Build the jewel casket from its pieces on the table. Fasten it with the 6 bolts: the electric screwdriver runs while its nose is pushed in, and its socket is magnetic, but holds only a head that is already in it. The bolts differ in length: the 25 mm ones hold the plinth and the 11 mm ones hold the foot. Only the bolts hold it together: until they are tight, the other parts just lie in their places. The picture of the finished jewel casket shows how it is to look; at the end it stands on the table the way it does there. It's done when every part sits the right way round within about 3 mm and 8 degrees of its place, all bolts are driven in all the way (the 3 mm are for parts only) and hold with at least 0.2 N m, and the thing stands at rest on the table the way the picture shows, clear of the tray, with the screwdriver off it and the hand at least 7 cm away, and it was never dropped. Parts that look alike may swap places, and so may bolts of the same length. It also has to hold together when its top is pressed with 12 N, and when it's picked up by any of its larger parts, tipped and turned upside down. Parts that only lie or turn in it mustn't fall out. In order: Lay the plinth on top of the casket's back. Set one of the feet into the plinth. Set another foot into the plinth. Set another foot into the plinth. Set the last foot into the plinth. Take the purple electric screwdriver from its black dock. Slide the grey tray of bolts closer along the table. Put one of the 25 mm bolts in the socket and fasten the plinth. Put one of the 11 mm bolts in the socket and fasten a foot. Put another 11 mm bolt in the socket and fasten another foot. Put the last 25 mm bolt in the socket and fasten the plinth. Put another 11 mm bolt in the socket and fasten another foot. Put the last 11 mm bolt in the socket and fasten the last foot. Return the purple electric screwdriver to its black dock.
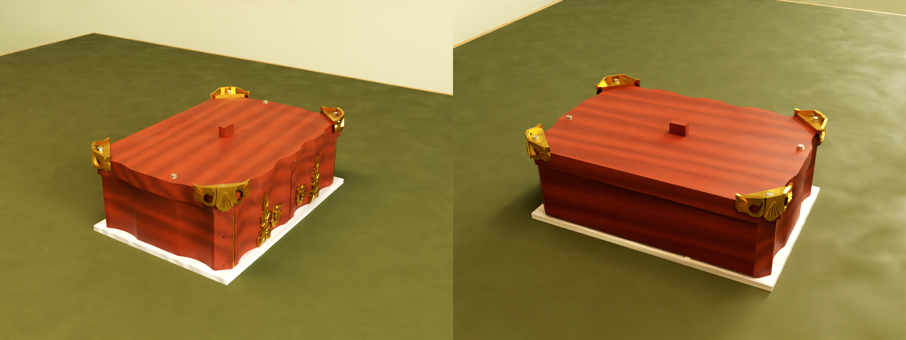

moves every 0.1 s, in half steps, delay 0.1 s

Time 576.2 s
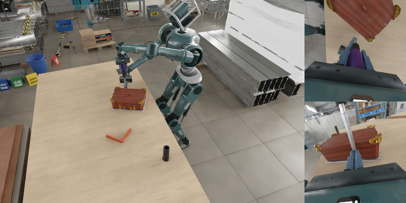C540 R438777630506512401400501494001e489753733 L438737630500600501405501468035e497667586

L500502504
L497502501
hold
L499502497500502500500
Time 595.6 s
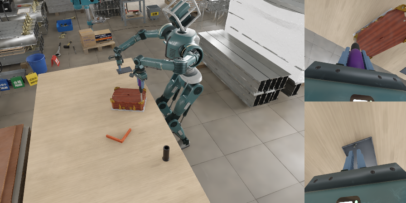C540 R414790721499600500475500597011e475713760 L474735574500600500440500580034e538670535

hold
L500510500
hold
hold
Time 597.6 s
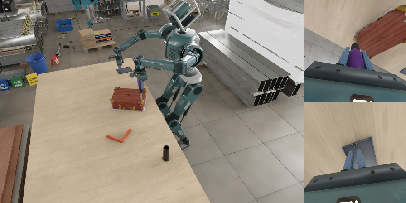C540 R414790721499600500475500597011e475713760 L474736574500600500440500580035e538670535

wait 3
L500506500
L500496500
L500482500
L502472501
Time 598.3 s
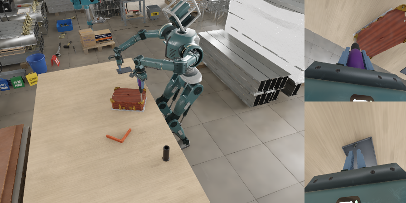C540 R414790721499600500475500597011e475713760 L474735574500600500440500580035e538670535

L502462501
L500464500
L500472500
L500484500
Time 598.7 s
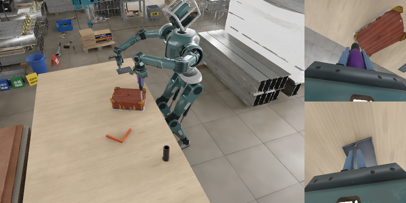C540 R414790721499600500475500597011e475713760 L475729574500600500440500580035e539668535

hold
hold
hold
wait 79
R496504500
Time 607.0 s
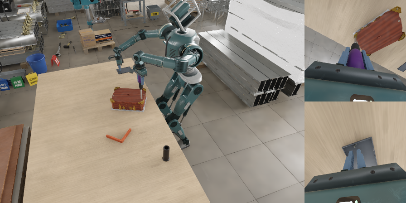C540 R414790721499600500475500597011e475713760 L475727574500600500440500580034e539667536

R494506499500502500500
R492508498
R492508498500502500500
R494508499
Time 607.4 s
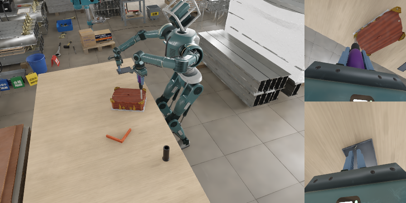C540 R412791720499600500476500597011e474714759 L475727574500600500440500580034e539667536

R497510498
R499512502
R500512500
R500512500
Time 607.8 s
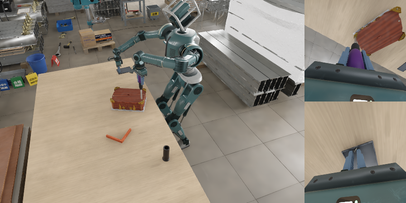C540 R412793720499600500476500597011e473715757 L475727574500600500440500580034e539667536

R500512500
R500500500
hold
hold
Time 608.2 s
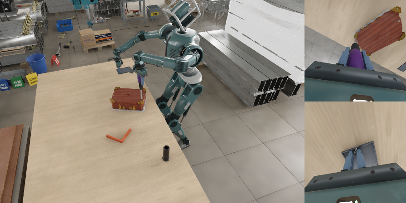C540 R412794720499600500476500597011e473716757 L475727574500600500440500580034e539667536

hold
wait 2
R500500500500500500489
hold
hold
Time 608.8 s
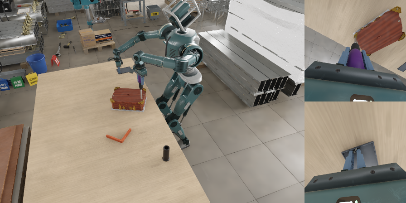C540 R412794720499600500476500597008e473716757 L475727574500600500440500580034e539667536

hold
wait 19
R499498497499502502500
R501488498499508502500
R506482501500516500500
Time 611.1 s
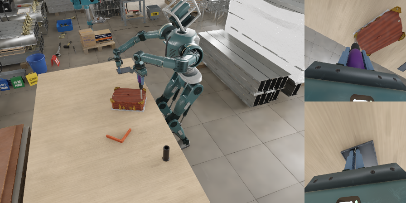C540 R412794720499600500477500597006e473716757 L475727574500600500440500580034e539667536

R512486507500526500500
R517494507500534500500
R518500508498536499500
R517500507500536500500
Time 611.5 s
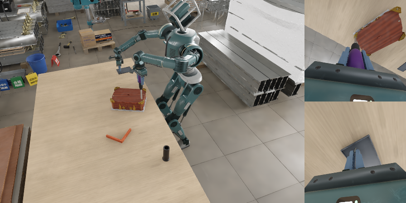C540 R414791721499600500494500600006e475714760 L475727574500600500440500580034e539667536

R517500507500536500500
R516502504500532500500
R513512505500524500500
R508516502500514500500
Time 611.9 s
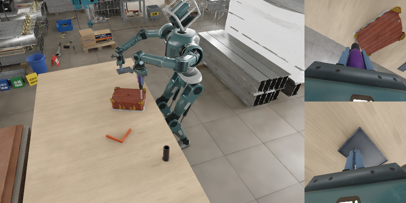C540 R418792723499600500520500598006e477714763 L475727574500600500440500580034e539667536

R504512500
R503504499500502500500
hold
hold
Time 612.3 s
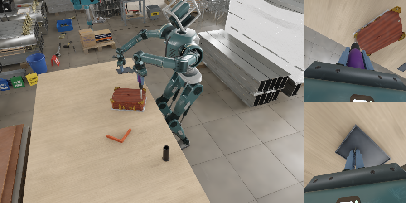C540 R419794723499600500526500596006e478714763 L475727574500600500440500580034e539667536

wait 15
R500500500500500500514
R500500500500500500506
hold
hold
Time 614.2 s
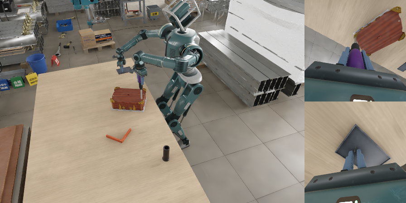C540 R419794723499600500527500596012e478714763 L475727574500600500440500580034e539667536

R500496500
R499480502500494500500
R497466501500486500500
R496464502500466500500
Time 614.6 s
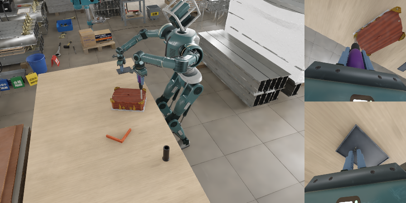C540 R419791723499600500524500597012e478714763 L474727574500600500440500580034e539667536

R496474502500448500500
R495480502500438500500
R495482502500436500500
R496486502500434500500
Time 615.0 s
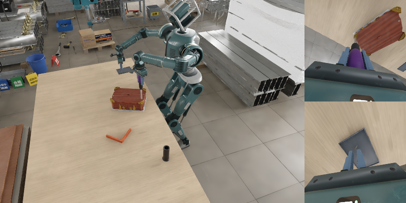C540 R418786723499600500486500599012e478711764 L475727574500600500440500580034e539667536

R496490502500434500500
R495492502500434500500
R494494503500434500500
R495496502500434500500
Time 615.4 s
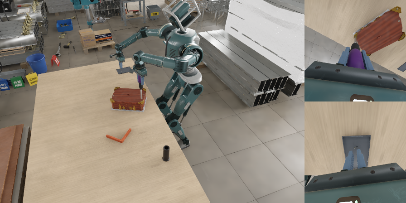C540 R417784724499600500441500581012e478710765 L475727574500600500440500580034e539667536

R496498502500434500500
R496498502500434500500
R494498503500434500500
R494500503500434500500
